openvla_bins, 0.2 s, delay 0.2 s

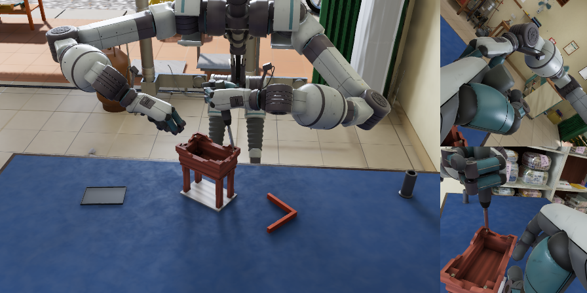R -151 -48 1463, 36 63 69, 80 17 -57, 2, tips 24 42 133, 27 74 135, 9 54 93. L -37 -185 1491, -52 -29 81, 84 -35 41, 0, tips 47 -80 125, 30 -52 80, 8 -50 80. Base. Camera 1803, 0 -83 -55

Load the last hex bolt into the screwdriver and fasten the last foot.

128 128 128 128 128 128 4 128 128 128 128 128 128 128 128 128 128 128 128 128 128 128 0 128 128 128 128 128 128 127 127 129 128 128 128
